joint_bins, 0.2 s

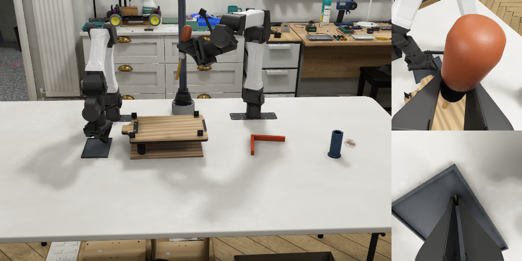R joints -4 5 124 51 90 17, 287 -302 15, -1 0 -100, 35 94 0, 6. L joints 32 -1 85 68 26 97, 232 -9 361, -29 -87 -39, -81 44 -38, 29. Camera 1876 -40 835, -90 5 -44, 5 100 0

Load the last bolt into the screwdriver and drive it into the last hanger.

128 128 128 128 128 128 12 128 128 127 128 128 128 64
